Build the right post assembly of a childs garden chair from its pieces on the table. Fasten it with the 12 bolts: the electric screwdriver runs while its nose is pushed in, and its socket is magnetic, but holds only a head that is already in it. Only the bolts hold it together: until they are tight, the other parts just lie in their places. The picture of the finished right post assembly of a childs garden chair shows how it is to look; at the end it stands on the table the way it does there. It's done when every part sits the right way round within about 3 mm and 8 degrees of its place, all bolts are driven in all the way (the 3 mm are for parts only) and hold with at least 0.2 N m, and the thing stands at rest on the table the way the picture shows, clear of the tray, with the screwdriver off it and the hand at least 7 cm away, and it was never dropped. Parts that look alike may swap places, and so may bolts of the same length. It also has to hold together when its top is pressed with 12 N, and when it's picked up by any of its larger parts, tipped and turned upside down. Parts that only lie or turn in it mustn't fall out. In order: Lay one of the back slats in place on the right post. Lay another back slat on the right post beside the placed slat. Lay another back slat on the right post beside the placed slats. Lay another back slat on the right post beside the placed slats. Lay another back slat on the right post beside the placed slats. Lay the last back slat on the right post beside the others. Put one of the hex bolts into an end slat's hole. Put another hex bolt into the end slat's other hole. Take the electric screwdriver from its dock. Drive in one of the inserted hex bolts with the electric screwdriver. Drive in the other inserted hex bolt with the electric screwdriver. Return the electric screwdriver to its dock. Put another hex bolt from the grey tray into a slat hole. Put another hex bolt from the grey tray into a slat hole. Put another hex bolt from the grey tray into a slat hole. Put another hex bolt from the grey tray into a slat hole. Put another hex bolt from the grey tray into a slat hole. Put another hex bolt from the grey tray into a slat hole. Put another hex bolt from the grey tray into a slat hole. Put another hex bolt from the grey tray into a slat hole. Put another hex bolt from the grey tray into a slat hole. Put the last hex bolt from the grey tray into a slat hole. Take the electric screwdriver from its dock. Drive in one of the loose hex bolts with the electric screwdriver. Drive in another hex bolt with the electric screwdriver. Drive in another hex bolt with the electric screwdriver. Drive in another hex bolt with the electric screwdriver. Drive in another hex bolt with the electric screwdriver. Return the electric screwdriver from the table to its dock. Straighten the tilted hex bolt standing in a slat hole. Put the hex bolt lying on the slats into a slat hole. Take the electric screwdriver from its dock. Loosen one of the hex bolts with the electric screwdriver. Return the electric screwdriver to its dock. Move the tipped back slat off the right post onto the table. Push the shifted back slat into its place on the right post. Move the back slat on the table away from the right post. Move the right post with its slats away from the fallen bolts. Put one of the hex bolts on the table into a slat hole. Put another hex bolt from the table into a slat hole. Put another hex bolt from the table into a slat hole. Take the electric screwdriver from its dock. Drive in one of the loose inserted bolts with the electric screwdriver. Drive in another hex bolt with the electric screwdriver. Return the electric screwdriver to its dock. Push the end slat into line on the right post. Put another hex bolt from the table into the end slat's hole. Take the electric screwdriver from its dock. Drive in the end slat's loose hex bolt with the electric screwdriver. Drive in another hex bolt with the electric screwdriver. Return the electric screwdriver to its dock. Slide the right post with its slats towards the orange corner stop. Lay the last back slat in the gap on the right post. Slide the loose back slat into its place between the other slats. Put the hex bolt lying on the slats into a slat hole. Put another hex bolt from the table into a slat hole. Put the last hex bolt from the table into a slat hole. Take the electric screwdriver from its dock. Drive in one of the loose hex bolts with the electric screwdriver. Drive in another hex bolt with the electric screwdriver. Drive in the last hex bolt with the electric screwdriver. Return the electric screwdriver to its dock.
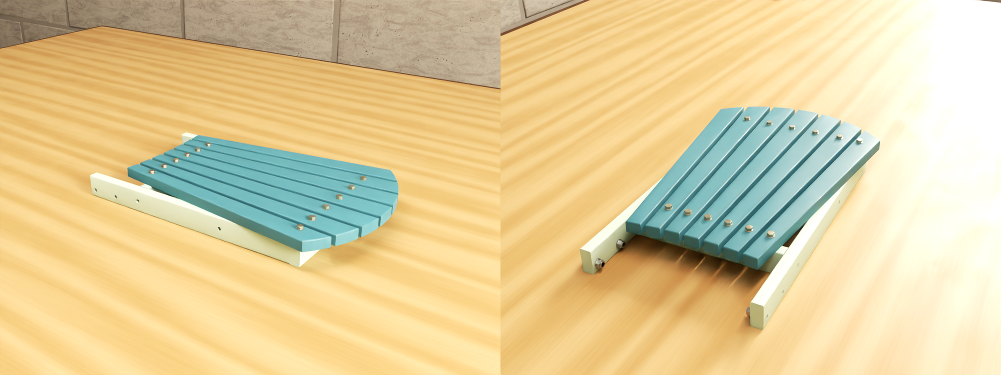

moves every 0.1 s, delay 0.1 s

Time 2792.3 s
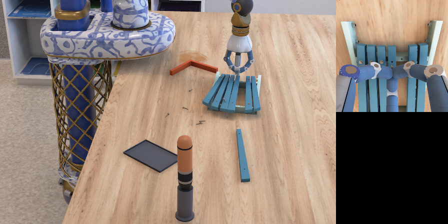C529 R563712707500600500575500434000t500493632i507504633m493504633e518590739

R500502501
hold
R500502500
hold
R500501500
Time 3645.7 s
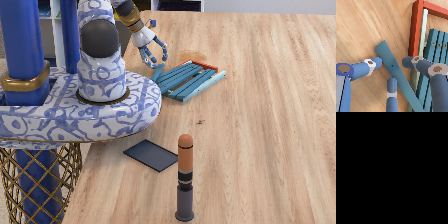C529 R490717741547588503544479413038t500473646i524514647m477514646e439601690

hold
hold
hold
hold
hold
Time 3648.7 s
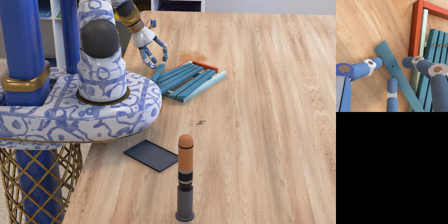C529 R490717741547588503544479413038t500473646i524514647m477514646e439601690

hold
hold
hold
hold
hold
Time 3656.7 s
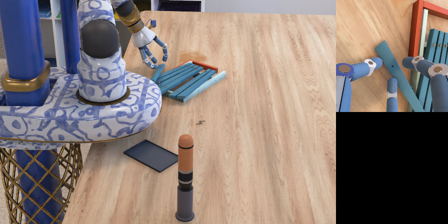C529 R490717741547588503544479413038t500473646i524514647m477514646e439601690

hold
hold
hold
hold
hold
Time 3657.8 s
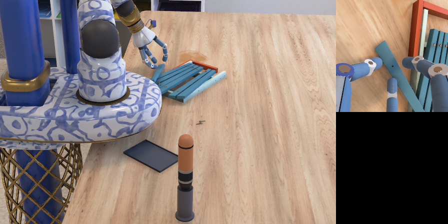C529 R490717741547588503544479413038t500473646i524514647m477514646e439601690

hold
hold
hold
hold
R500499500499501502500t500494500i505503500m494503500
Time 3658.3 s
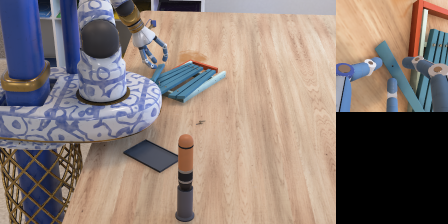C529 R490717741547588503544479413038t500473646i524514647m477514646e439601690

R501498500497502505500t500493500i506503500e510499501
R501497501496503507500
R501497501495503508500
R501497500495504509500
R501497500494504509500
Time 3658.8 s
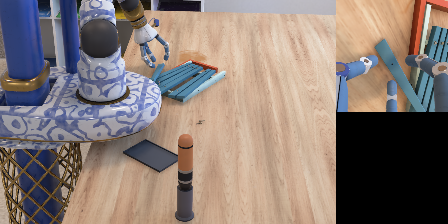C529 R490715741537593494542477412051t500466646i529517647m471517646e447601691

R500498500494503508500
R500499499494503508500
R500500498495504508500
R500501499495504508500
R500501499495503506500
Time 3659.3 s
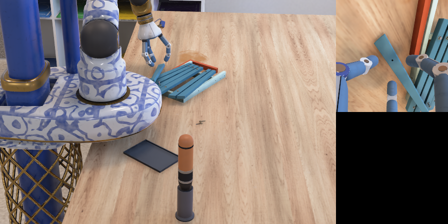C529 R489715740523596481540473412051t500466646i530517647m471517646e456604693

hold
hold
hold
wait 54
R500501500
R500503499
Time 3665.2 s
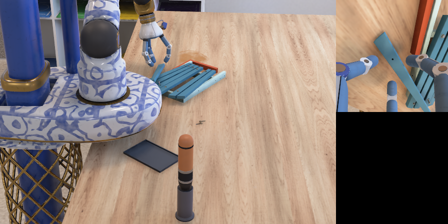C529 R489715740521595479539472413051t500466646i530517647m471517646e457605693

R501505498499499499500
R501505498499499498500
R501505499
R501505499
R501505498
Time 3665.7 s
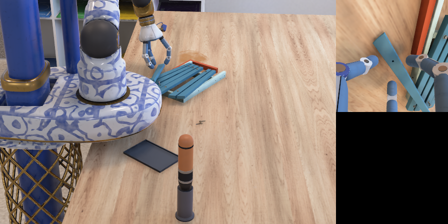C529 R490718740523595478540470413051t500466646i530517647m471517646e457607694

R501505498
R501504498
R501503499
R501502499
R500502499
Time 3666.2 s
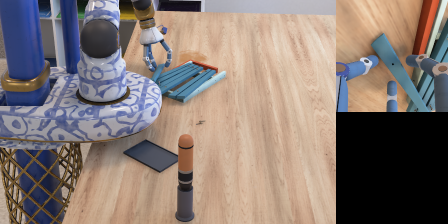C529 R490720739523595478540470413051t500466646i530517647m471517646e457608695

R500502499
R500502500
hold
R501502500
R501502499
R500500500t500498501
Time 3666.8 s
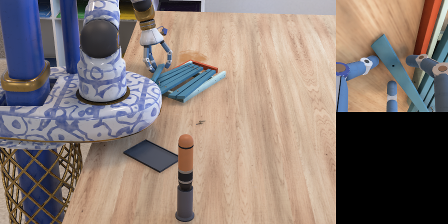C529 R490721739522595478540471413051t500467646i530517647m471517646e457608695

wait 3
Rt500498501
hold
Rt500497501
hold
hold
R500500499
R500500499499500499500t500496500
R500500500
R500500500499501500500
hold
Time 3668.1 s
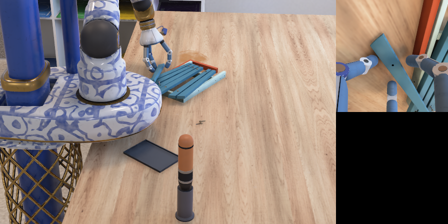C529 R490721739523595478539470413052t500466646i530517647m471517646e457608695

hold
Rt500499501
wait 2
Rt500504500i496497500m504498500
Rt500510500i491495500m509495500
Rt500513500i490494500m510494500
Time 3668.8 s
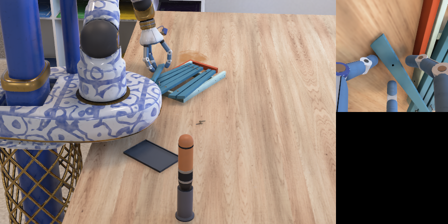C529 R490721739523595477539470413048t500467647i528516647m473516646e457608695

Rt500513500i489494500m510494500
Rt500503499i497498499m502498499
Rt500502498i495497497m503498498
hold
Rt500506499i493496498m506498499
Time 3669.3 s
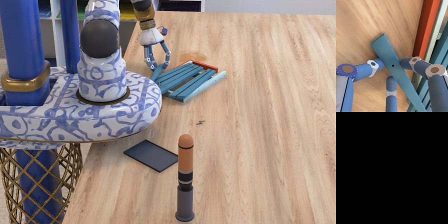C529 R490721739523595477539469413029t500477646i520512646m481509645e457609695

Rt500505499
Rm505499499
hold
hold
Rm504500499
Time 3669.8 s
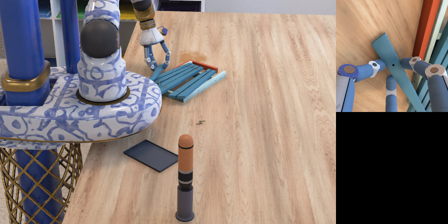C529 R490721739523595477539469413026t500480646i521512647m482508646e457609695

hold
Rm505501499
Ri493495497
hold
hold
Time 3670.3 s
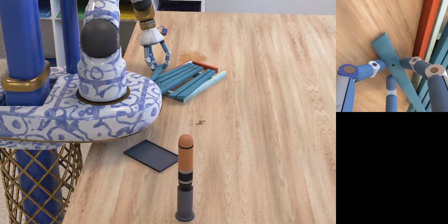C529 R490721739523595477539469413026t500480646i521512647m483509646e457609695

hold
Ri492496497
hold
hold
hold
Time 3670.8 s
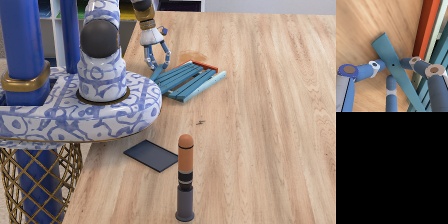C529 R490721739523595477539469413026t500480646i521512647m483509646e457609695

Rm505502498
Rt500502500i492495497
hold
Rm505501499
hold
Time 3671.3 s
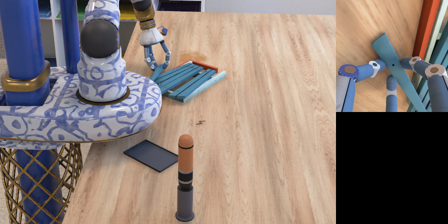C529 R490721739523595477539469413026t500480647i521512647m483509646e457609695

hold
hold
hold
hold
hold
